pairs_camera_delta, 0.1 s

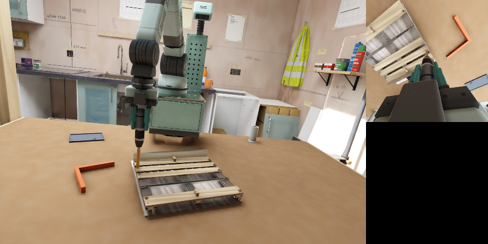R -138 11 683, -11 96 27, -99 -11 -4, 31. Camera 1160, 11 -96 -27

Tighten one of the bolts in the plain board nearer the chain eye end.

position x=+0 y=+0 z=+0 rotation rx=+1.4 ry=-8.0 rz=-2.5 grip=-31
